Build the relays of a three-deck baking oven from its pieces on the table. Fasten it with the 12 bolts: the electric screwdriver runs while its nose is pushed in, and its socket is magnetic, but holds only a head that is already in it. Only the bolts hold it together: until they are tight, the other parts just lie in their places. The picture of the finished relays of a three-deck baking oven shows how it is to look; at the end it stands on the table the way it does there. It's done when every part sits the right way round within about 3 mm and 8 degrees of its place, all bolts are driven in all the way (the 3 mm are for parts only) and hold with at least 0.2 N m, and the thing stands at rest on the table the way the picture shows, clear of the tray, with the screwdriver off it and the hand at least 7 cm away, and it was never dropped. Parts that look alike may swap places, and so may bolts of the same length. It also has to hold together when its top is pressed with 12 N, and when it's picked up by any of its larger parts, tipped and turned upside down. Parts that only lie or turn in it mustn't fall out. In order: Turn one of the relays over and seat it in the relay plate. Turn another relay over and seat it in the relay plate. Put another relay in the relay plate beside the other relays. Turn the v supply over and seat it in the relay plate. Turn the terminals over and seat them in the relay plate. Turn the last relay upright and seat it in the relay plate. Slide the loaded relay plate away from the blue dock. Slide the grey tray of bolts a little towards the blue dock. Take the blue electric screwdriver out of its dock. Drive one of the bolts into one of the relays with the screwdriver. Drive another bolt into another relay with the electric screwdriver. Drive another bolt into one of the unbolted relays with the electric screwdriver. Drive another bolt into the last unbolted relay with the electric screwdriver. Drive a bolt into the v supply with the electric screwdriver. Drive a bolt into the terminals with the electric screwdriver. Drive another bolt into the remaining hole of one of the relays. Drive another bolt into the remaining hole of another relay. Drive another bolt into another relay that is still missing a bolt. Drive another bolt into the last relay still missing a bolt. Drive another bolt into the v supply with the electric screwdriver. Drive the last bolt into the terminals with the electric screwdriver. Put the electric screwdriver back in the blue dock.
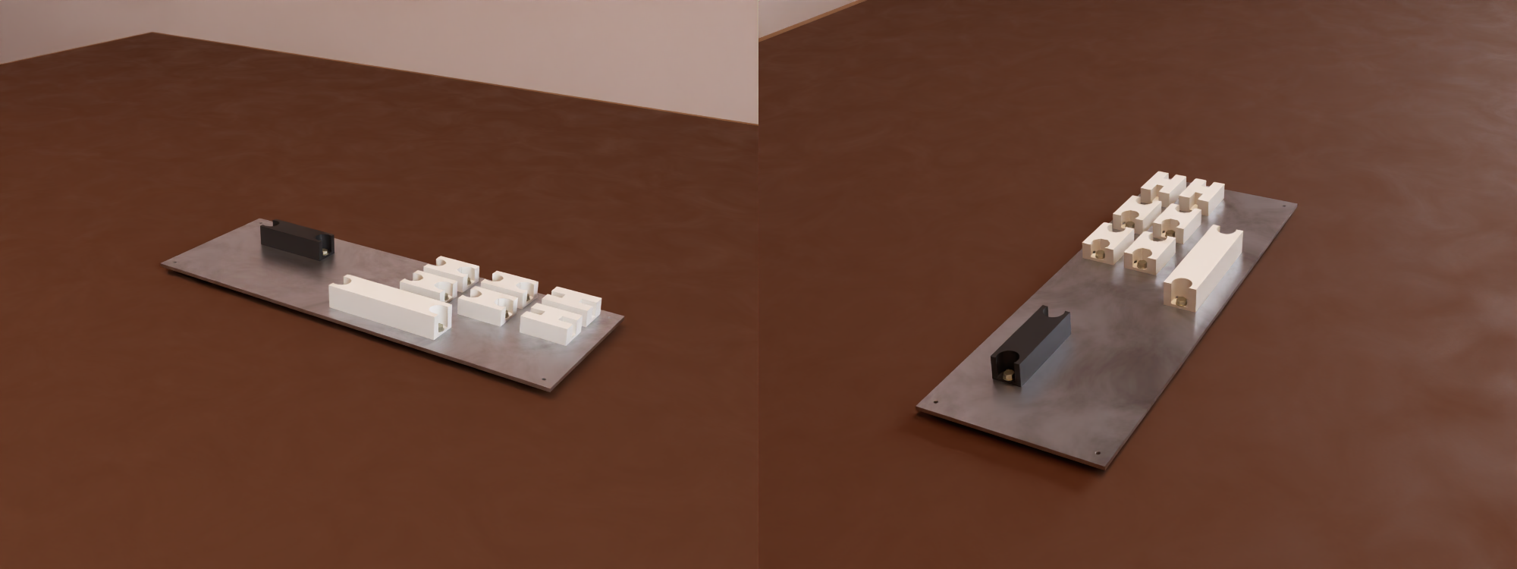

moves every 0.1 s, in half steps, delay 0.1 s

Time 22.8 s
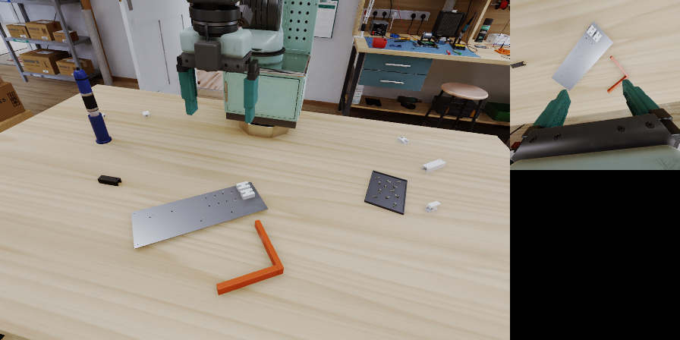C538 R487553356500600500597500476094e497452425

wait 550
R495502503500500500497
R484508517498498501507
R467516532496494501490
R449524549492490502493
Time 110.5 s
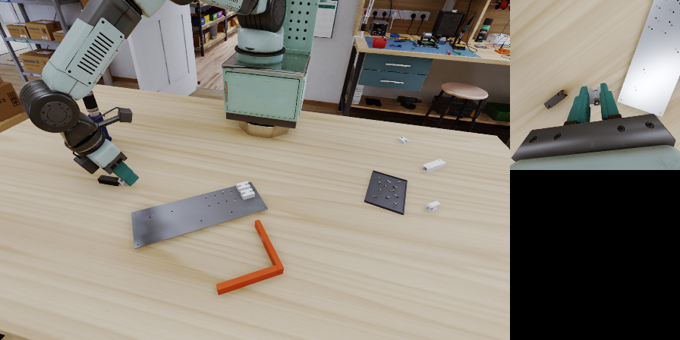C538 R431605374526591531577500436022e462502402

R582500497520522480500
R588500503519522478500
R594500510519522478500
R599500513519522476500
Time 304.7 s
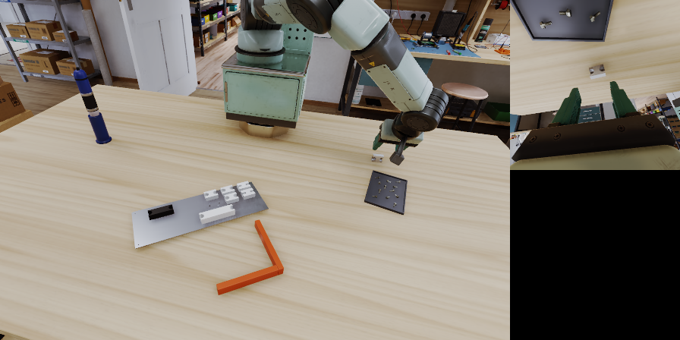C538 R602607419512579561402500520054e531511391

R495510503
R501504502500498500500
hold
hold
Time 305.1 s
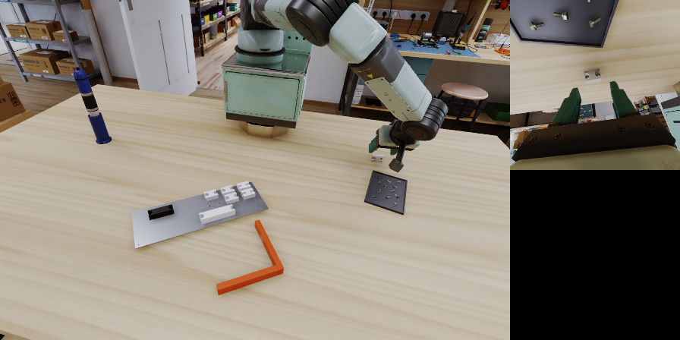C538 R601610420509576564401500514054e531515391

hold
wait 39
R500496500
R500480500498500501500
R500468500496500501500
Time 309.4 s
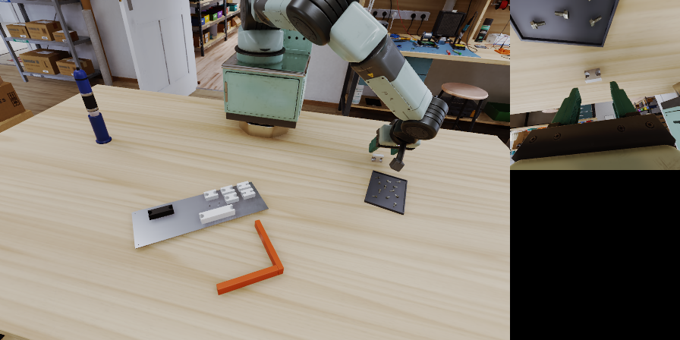C538 R601609420509577564401500514054e531515391

R499482498488500501500
R499504498480498503500
R501522498482498503500
R501526498490500501500
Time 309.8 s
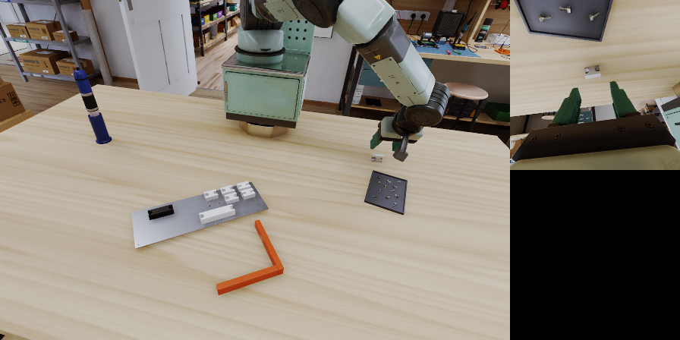C538 R601607420507583555401500513054e533507393

R500516500496500501500
R500506500
hold
hold
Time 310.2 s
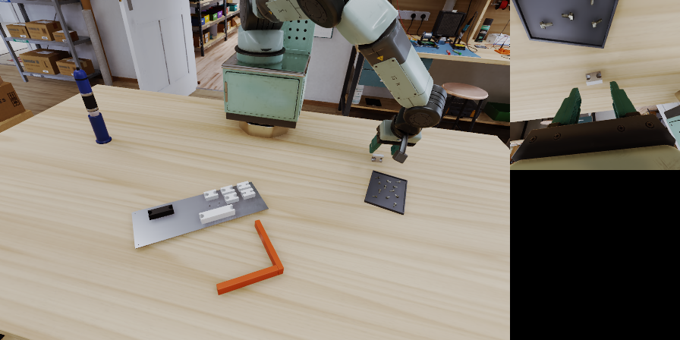C538 R601610420506585553401499513054e535507393

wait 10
R500512500
R500530500
R501538502
R501532502
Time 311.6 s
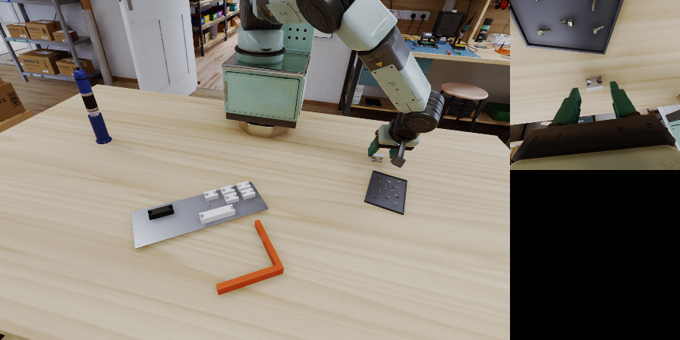C538 R601614420506585553401499513054e536510393

R500524500
R500516500
R500510500
hold
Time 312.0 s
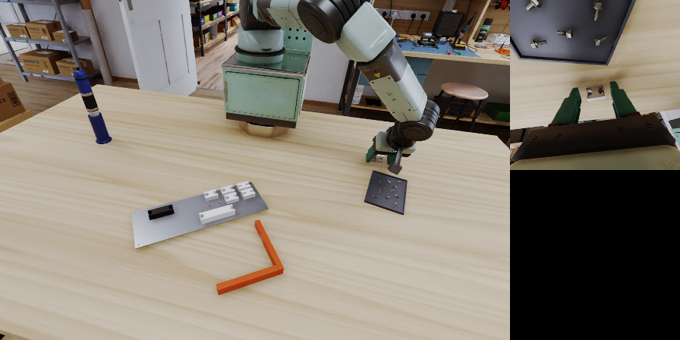C538 R601619420506585553401499513054e537514393

hold
R500500500500500500464
hold
hold
hold
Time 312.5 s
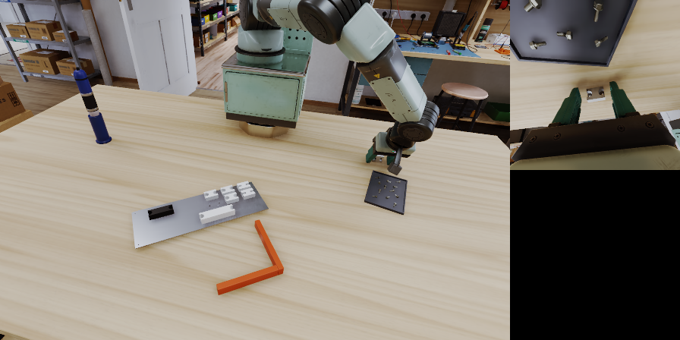C538 R601619420506585553401499513045e537514393

hold
hold
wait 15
R500496500
R500474500
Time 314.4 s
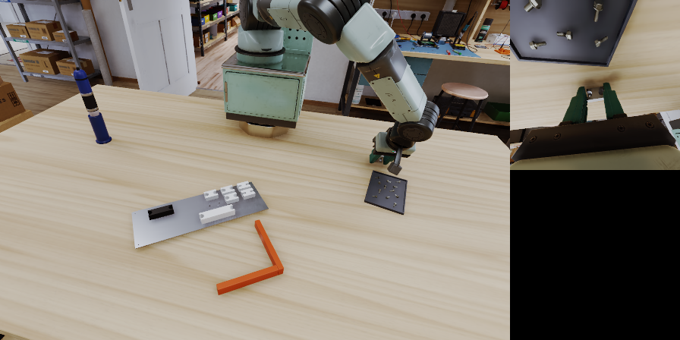C538 R601619420506585553401499513031e537514393

R501450502499502498500
R507444504495506491500
R513454509493510481500
R512478505489514476500
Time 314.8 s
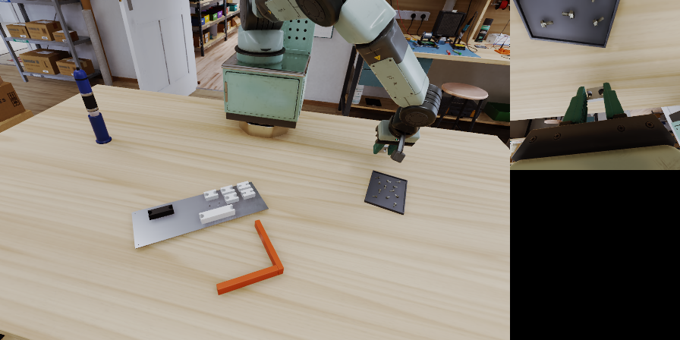C538 R602609420512586550401505516031e534507393

R510496497485516473500
R501502487479518477500
R491502475474518482500
R479504466472518487500
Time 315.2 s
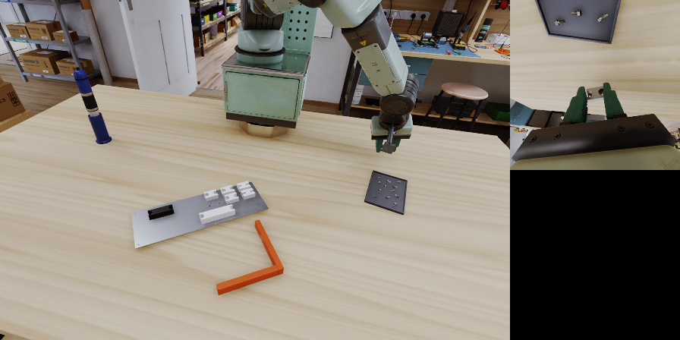C538 R603608419533587536407525526031e527499393

R469504461468516490500
R461502455467514494500
R454500450467514499500
R444500447466512503500
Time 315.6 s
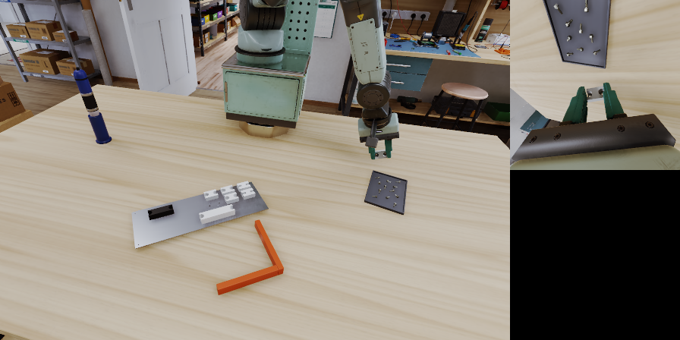C538 R595609410542590510412537529031e532485401

R440500446465512507500
R438500446465510509500
R434500447466510511500
R428500449464508514500e564500547
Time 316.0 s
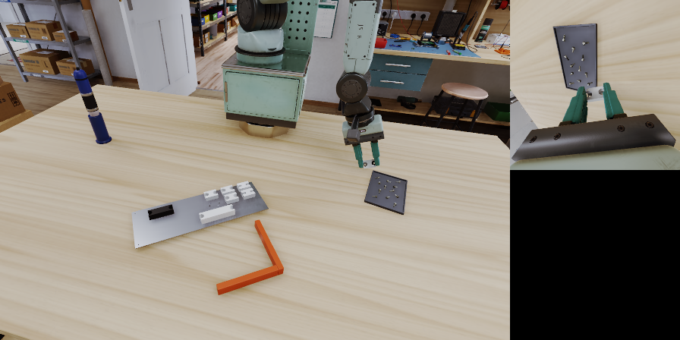C538 R582609398537591483412541526031e548475415

R429502451465508516500
R425504452465506518500
R424504456466506519500
R423502459468504521500
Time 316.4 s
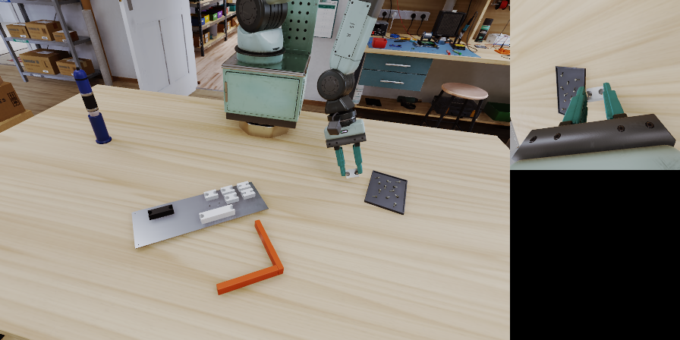C538 R567609387526587459409537521031e560476423

R423502461469504523500
R424504464469504523500
R427506468471502524500
R428506470472502526500e543566507
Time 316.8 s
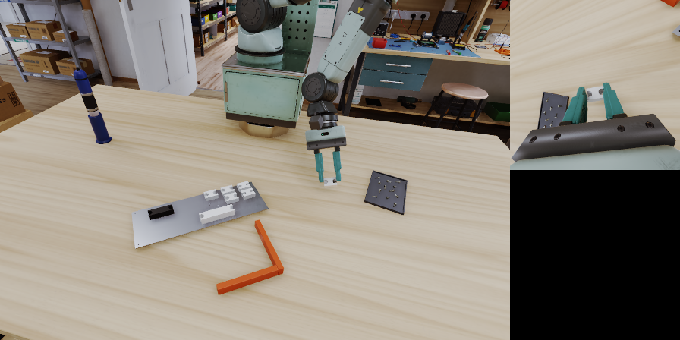C538 R550609379512578439405527515031e571486427

R428504472472502526500
R432502477474502526500
R430504479474502528500
R435510482473502524500
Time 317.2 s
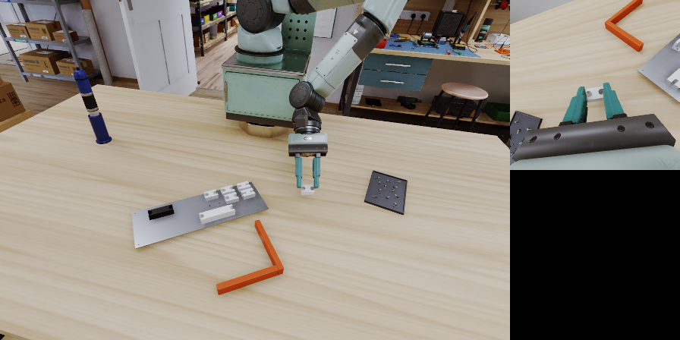C538 R535609373497565424401511513031e580501429

R444518484476502519500
R466528490485502512500
R487538497
R498534499
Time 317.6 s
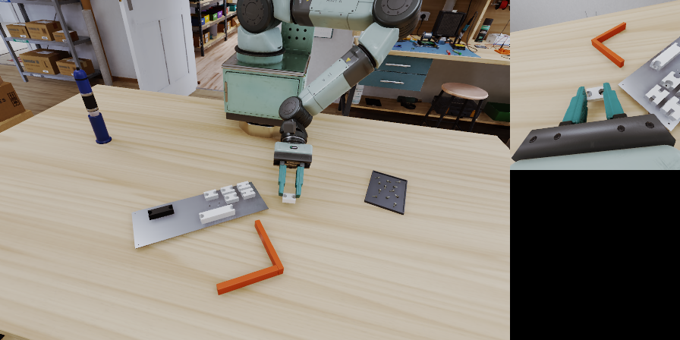C538 R525614370489552416401500513031e585521431

R500524500
R501514502
hold
R500502500
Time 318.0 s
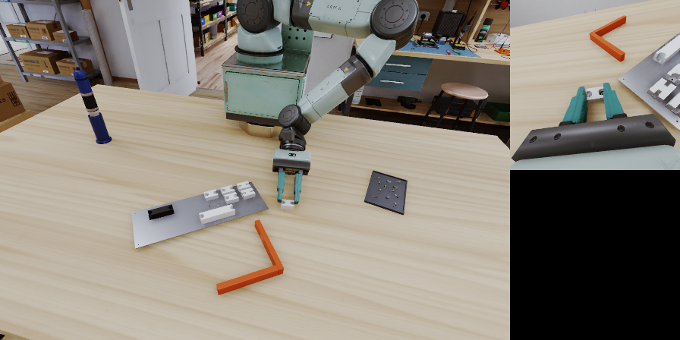C538 R525618370489552415401500513031e585527430

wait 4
R500502500500500500523
hold
hold
R500500500
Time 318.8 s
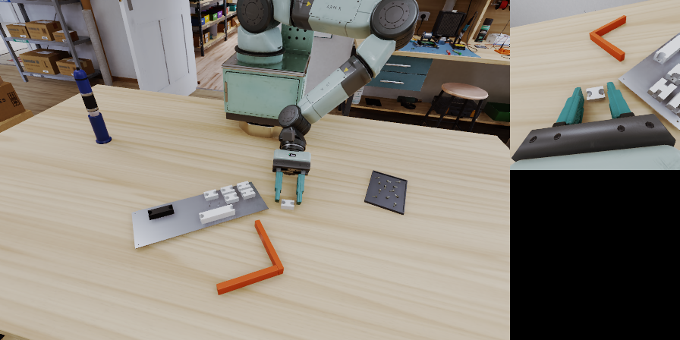C538 R525618370489552415401500513051e585527431

hold
hold
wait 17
R500484500
R500460500
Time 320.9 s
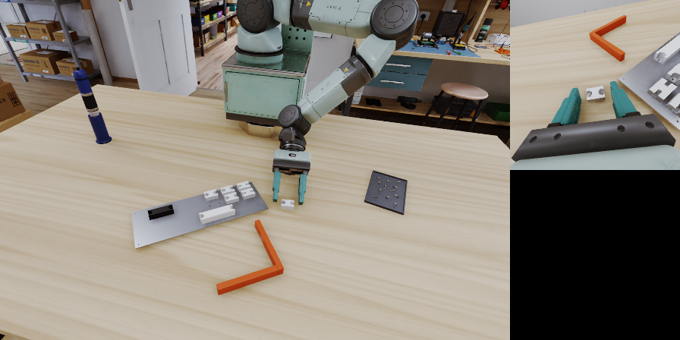C538 R525618370489552415401500513054e585527430

R504442501503500497500
R507434502506504492500e486406495
R511448501510508485500
R516472500515510477500
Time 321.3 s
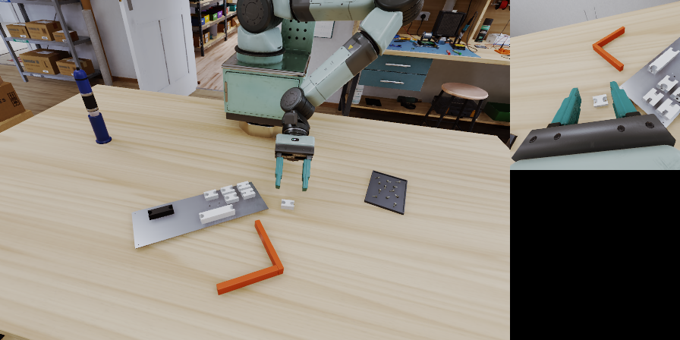C538 R526606370490555417401504515054e584513431

R521490501515512471500
R521500503514514467500
R519504503512516468500
R521504501512516468500
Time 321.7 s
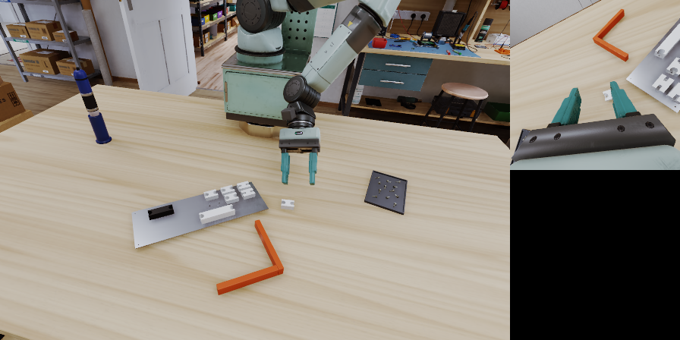C538 R530604370495566425406523526054e575497426

R521502501510516468500
R519502501510518468500
R519502503510518468500
R519502503510520468500
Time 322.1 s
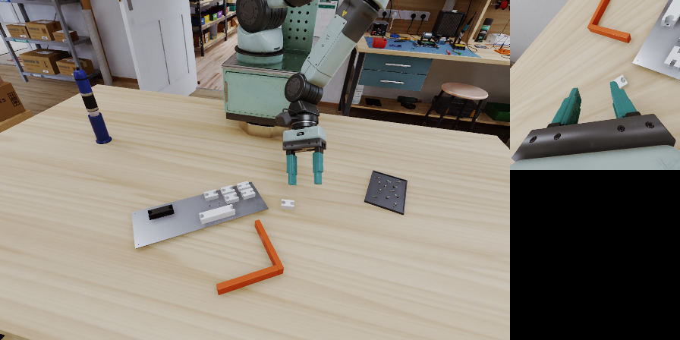C538 R534604371502572430418542540054e566488420

R519504503513520470500
R519504503515520471500
R518502504516520473500
R516502504516520473500
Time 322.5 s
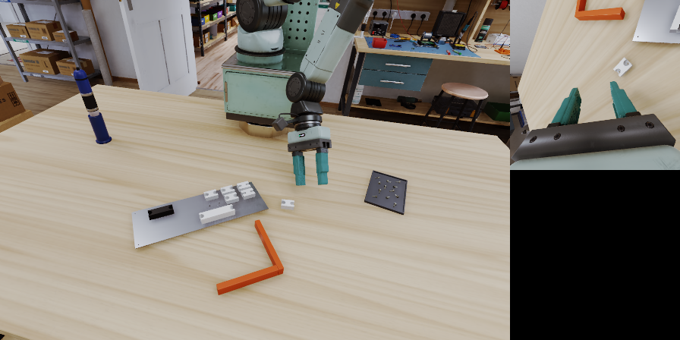C538 R539605372509577437437553556054e557482416

R516504506516522475500
R516502506516522475500
R514502507516524475500
R514502507517522477500
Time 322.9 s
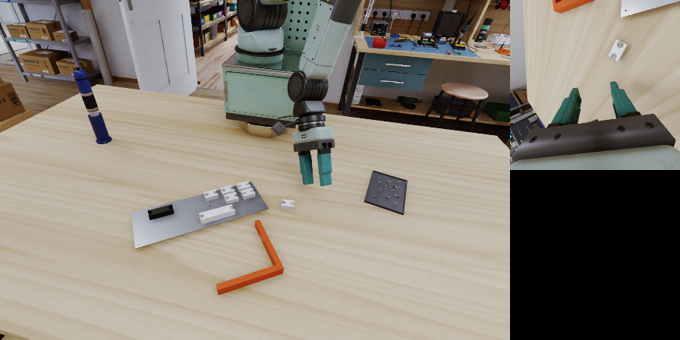C538 R542606373514582444458556572054e547477412

R514504507519522478500
R512502505519524478500
R510502506520526480500
R508504508520526480500
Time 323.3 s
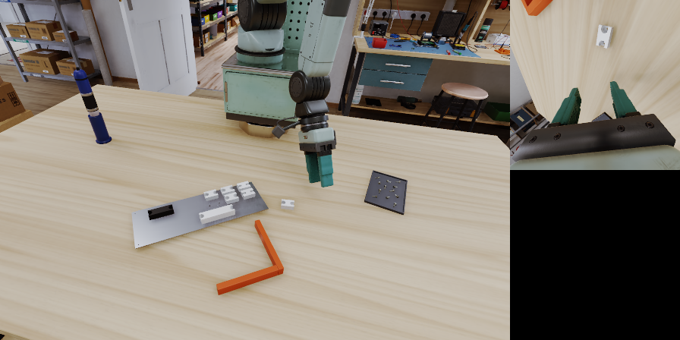C538 R545606374518586453481550584054e537474410

R508502508520526482500
R508502506520526482500
R505502505521526484500
R503502505521526486500
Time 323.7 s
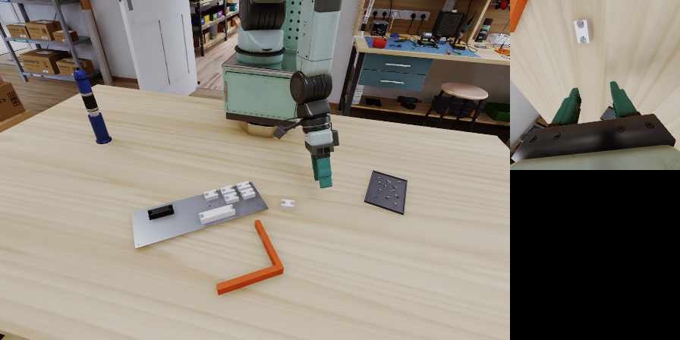C538 R546607376521590462506538592054e528473407

R503500505521528486500
R502502506519528487500
R501502504520530489500
R499502504520530490500
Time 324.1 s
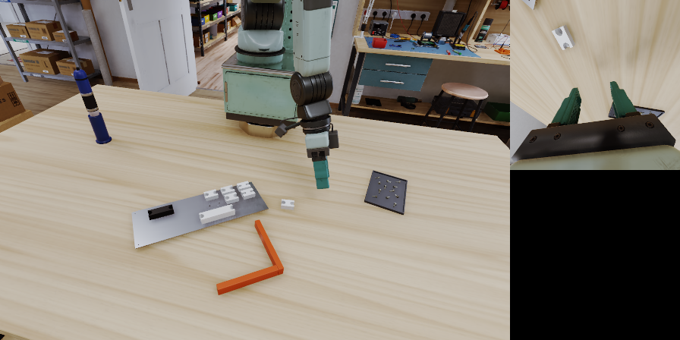C538 R547607377523593471529522593054e519473405

R495502505521530492500
R492502502519532493500
R492502502519532495500
R490502503517532495500
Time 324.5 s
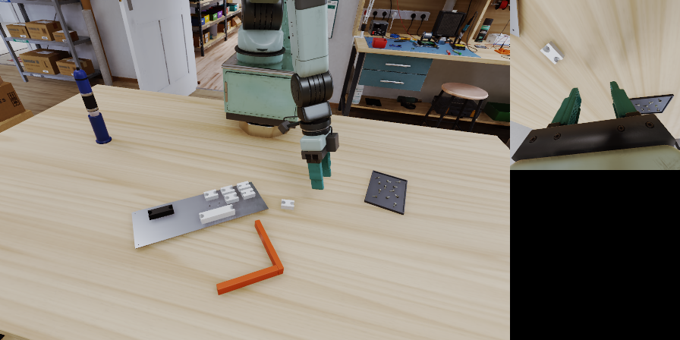C538 R546608378523595480551506586054e514473404

R490502501518532497500
R488502501518532499500
R485502500516532500500
R482502496515534500500
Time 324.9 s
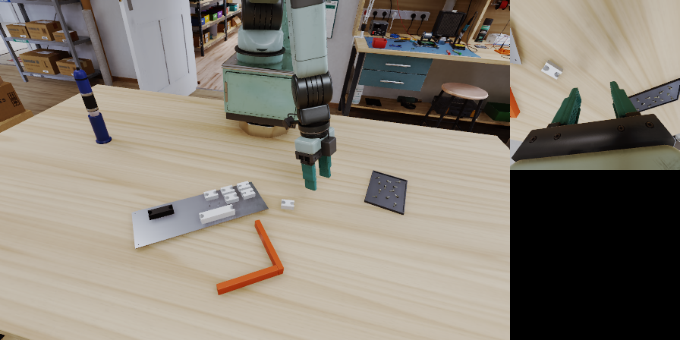C538 R544608378521597487571494570054e513474404

R482502494515534502500
R482502494513534503500
R480502493512534505500
R475502492512536507500
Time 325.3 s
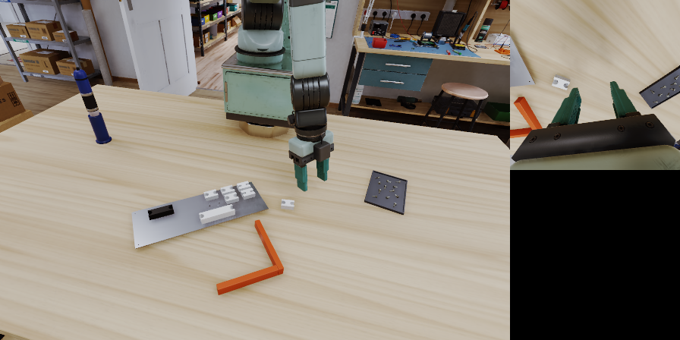C538 R540608377517598493587489549054e515474404

R475502490510534506500
R474502488508534506500
R472502487508536508500
R472500487506536509500
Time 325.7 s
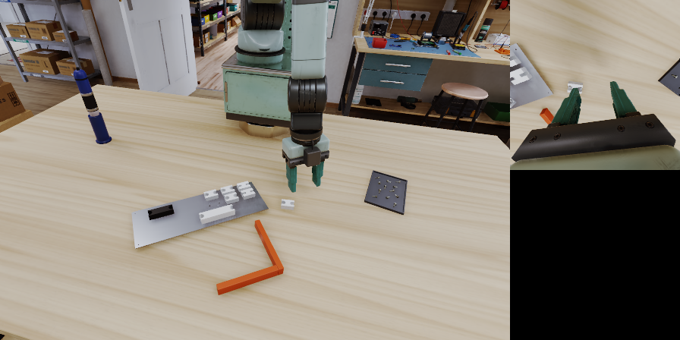C538 R534609374510599496597491523054e520474404

R469500485505536509500
R469502485505536511500
R473508484505532509500
R478518489504524507500
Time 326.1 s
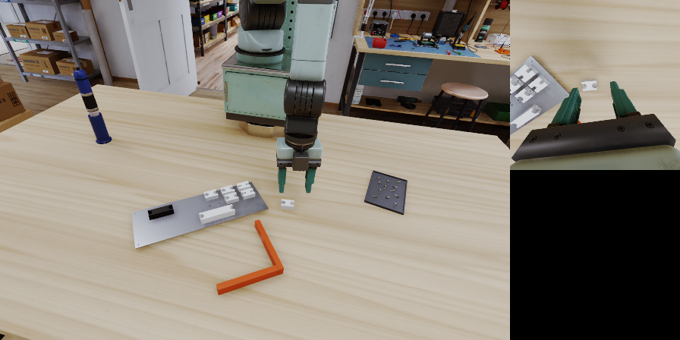C538 R528609371503600499600497496054e527475405

R486520495501514504500e518522491
hold
R499502498
hold
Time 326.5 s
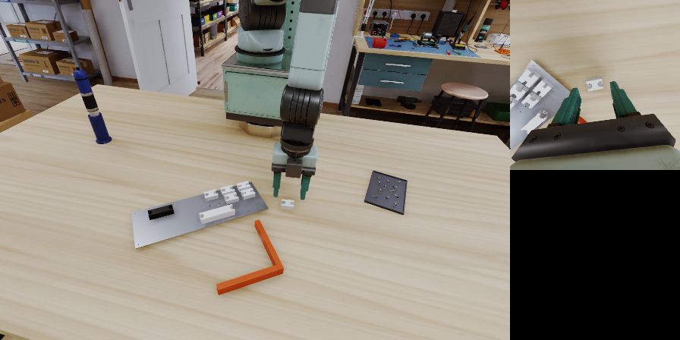C538 R525612370500600499599499487054e530479404

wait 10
R500502500
R500518500500498500500
R500536500
R500536500500498500500
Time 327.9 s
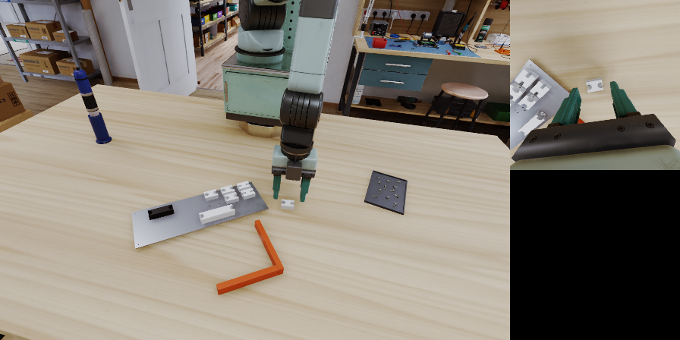C538 R525615370500600500599500488054e530480403

R500526500
R500518500
R500514500
hold
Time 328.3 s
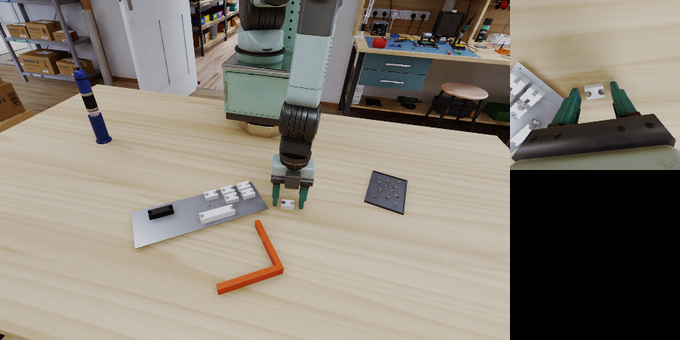C538 R525620370500600500599500488054e529485400

R499502498
R500500500500500500464
hold
R500500500
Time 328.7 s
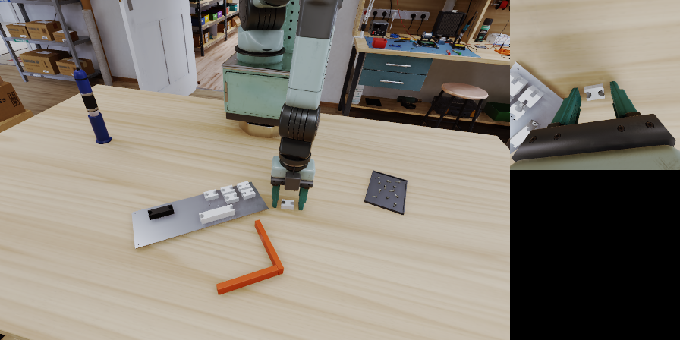C538 R525621370500600500599500488050e529486399

hold
hold
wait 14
R500490500
R496466501
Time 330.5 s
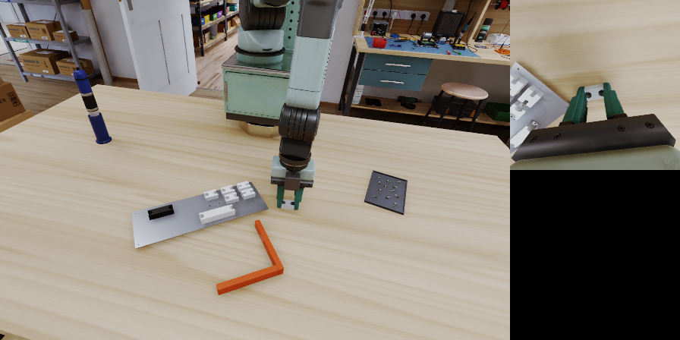C538 R525621370500600500599500488031e529486399

R479450499500494500500
R444458498502482499500
R415472498500472500500
R400484498500468500500
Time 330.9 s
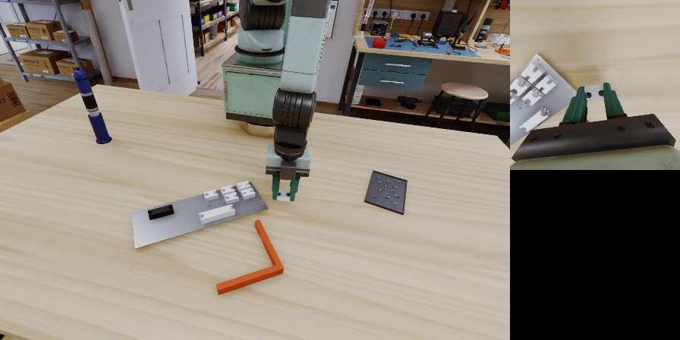C538 R519613370500600500600500495031e525479402

R396490499500466500500
R396492497500466500500
R396494497500466500500
R402498497500466500500
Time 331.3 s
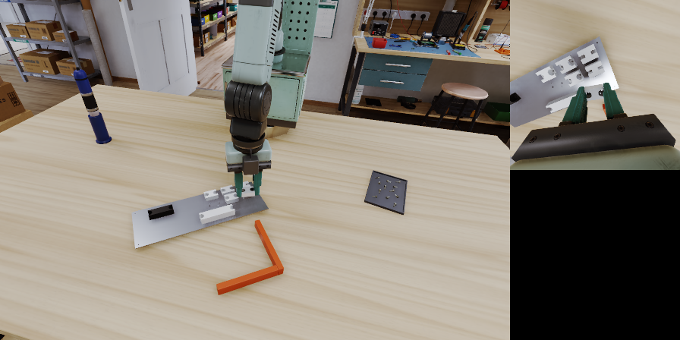C538 R497610369501600499598499520031e505477402

R414508496500472500500
R449526497500484500500
R477534498
R494522500
